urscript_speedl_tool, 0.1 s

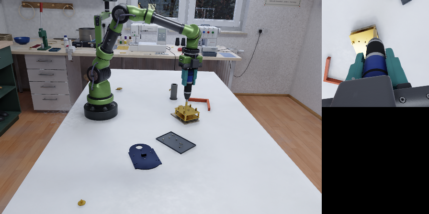R 142 356 1093, -1 100 -2, -90 -1 -43, 35. Camera 571, 2 41 91, 100 -4 0

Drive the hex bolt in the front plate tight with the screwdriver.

speedl(in_tool([-0.001, -0.007, 0.000, 0.00, 0.00, 0.00]), a=5)
rq_move(254)
